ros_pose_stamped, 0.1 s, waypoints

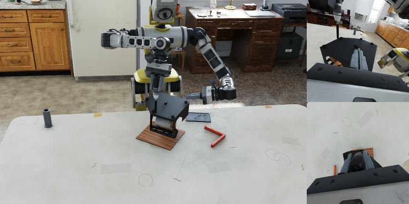R 545 -119 337, 29 -17 -94, -53 -85 -1, 30. L 482 64 243, -29 -93 -20, -95 30 0, 2. Base. Camera 1886 -377 1037, -85 16 -49, 17 99 3
right_pose: {position: {x: 0.5449, y: -0.1192, z: 0.3367}, orientation: {x: 0.947, y: -0.274, z: 0.164, w: 0.044}}
right_gripper: {position: 0.0301}
left_pose: {position: {x: 0.4816, y: 0.0639, z: 0.2430}, orientation: {x: 0.458, y: -0.625, z: 0.374, w: 0.509}}
left_gripper: {position: 0.0016}
base: {forward: 0.0000, left: 0.0000, turn_left: 0.000}

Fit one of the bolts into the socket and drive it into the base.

right_pose: {position: {x: 0.5466, y: -0.1182, z: 0.3357}, orientation: {x: 0.948, y: -0.270, z: 0.163, w: 0.047}}
right_gripper: {position: 0.0000}
left_pose: {position: {x: 0.4812, y: 0.0639, z: 0.2426}, orientation: {x: 0.459, y: -0.624, z: 0.372, w: 0.512}}
left_gripper: {position: 0.0004}
base: {forward: -0.0003, left: -0.0001, turn_left: 0.000}
